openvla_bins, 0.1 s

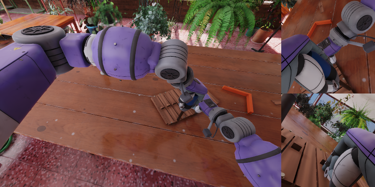R 243 44 560, -16 13 98, -24 -97 9, 0, tips 21 44 81, 17 49 125, 7 44 75, -10 40 66. L 171 43 410, -2 65 76, -96 21 -20, 26, tips 18 -26 124, 21 -68 125, 4 -67 124, -13 -65 122. Base. Head 13 50. Camera 477, 0 -64 -77

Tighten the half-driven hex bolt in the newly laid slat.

128 128 128 128 128 128 0 128 128 128 128 128 128 128 128 128 128 128 128 128 128 129 128 128 128 30 128 128 128 128 128 128 128 128 128 128 128 128 128 128 128 128 128
